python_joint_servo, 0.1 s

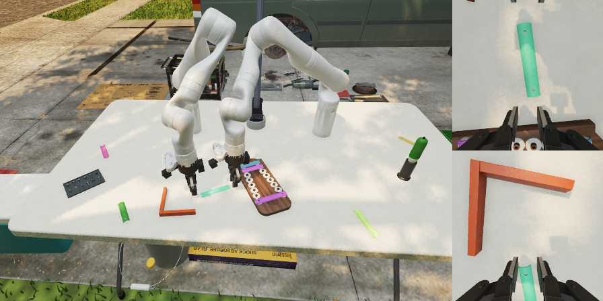R joints 38 48 45 103 -46 51 -42, 516 -240 48, -1 4 -100, -95 -31 0, 28. L joints 66 56 40 78 -39 58 -127, 466 -87 50, 1 -3 -100, -95 -31 0, 28. Camera 1209 -29 790, -78 -9 -62, -9 100 -3
right.servo_j([0.661, 0.832, 0.793, 1.795, -0.808, 0.889, -0.725])
right.gripper.move(0.028)
left.servo_j([1.145, 0.969, 0.694, 1.368, -0.688, 1.021, -2.208])
left.gripper.move(0.028)

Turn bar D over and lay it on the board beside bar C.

right.servo_j([0.664, 0.833, 0.795, 1.795, -0.807, 0.887, -0.728])
left.servo_j([1.145, 0.971, 0.691, 1.366, -0.691, 1.017, -2.208])
